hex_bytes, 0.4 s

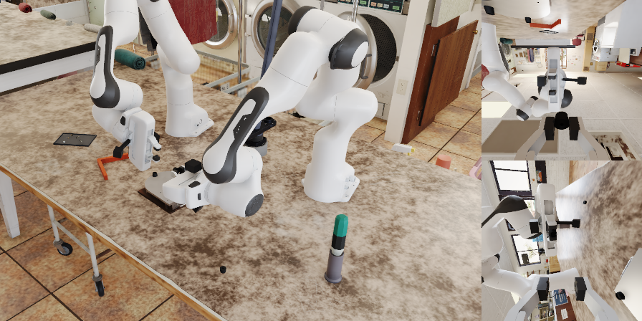R -249 715 1262, 74 23 -63, -18 97 14, 30. L -169 722 1162, -77 4 64, -64 0 -77, 17. Camera 924, 1 51 86, 100 -2 0

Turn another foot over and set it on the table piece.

8C67BA8D3A9280C80F9E67957D79B0805794803FEB
